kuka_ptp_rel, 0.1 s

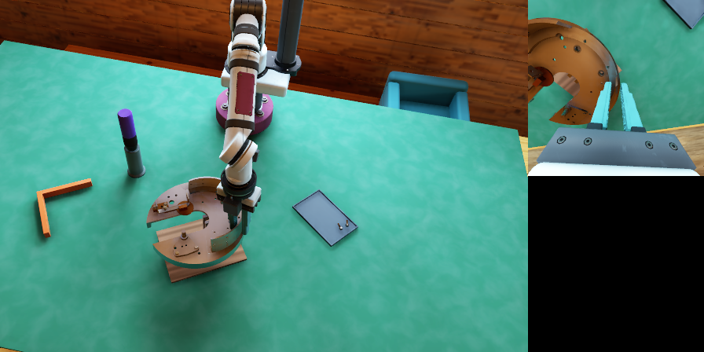R joints -9 43 76 -17 71 2, 479 83 132, 0 4 -100, 24 97 4, 17. Camera 1067 175 1042, -63 -6 -77, -18 98 7

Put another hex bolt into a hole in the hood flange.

GRIP(19.0)
